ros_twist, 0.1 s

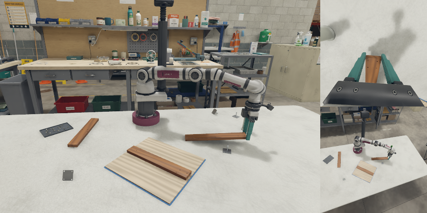R 321 477 810, 0 -1 -100, 97 -25 0, 46. Camera 1093 -66 1278, -92 13 -36, 13 99 2

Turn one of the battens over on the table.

twist: {linear: {x: 0.000, y: 0.000, z: -0.061}, angular: {x: 0.07, y: -0.02, z: 0.00}}
gripper: {position: 0.036}
